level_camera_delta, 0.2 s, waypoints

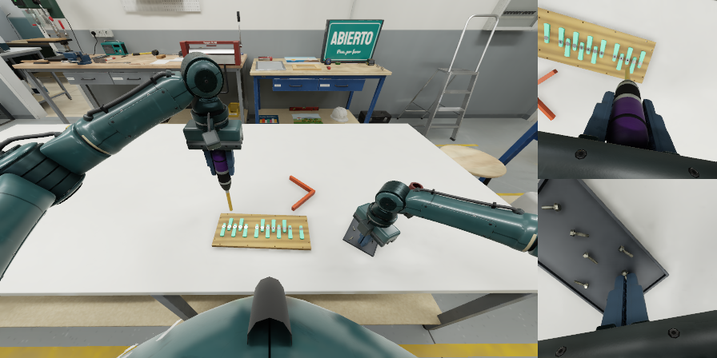R 299 538 304, 0 100 0, 38 0 -93, 2. L -113 288 355, 0 100 2, -100 0 0, 32. Base. Head 0 42. Camera 553, 0 67 74, 100 0 0

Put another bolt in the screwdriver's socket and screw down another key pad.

R499494499500500500498 L500498500500500500468 B500500500
